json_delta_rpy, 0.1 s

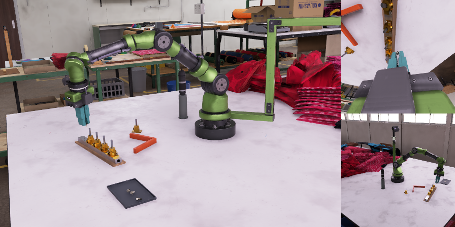R 372 -383 142, -15 -6 -99, 96 -26 -12, 8. Camera 1451 399 540, -89 -36 -29, -37 93 -4

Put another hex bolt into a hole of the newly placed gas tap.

{"arm": {"position": {"x": -16.3, "y": -13.2, "z": -4.4}, "rotation": {"roll": 3.1, "pitch": -2.2, "yaw": -1.3}, "grip": 0.00}}
